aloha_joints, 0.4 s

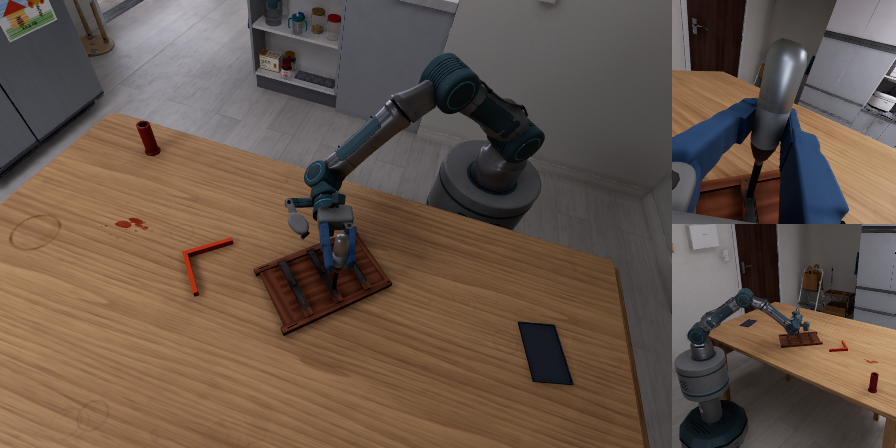R joints 50 49 83 98 76 47, 670 -387 171, 91 41 -6, 41 -91 0, 29. Torso joints 11. Base. Camera 1109 -304 887, -60 -12 -79, -31 95 9
[0.868, 0.859, 1.453, 1.717, 1.324, 0.818, 0.32, 0.011, 0.000, 0.000, 0.000]

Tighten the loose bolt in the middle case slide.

[0.868, 0.868, 1.450, 1.717, 1.325, 0.813, 0.00, 0.011, 0.000, 0.000, 0.000]
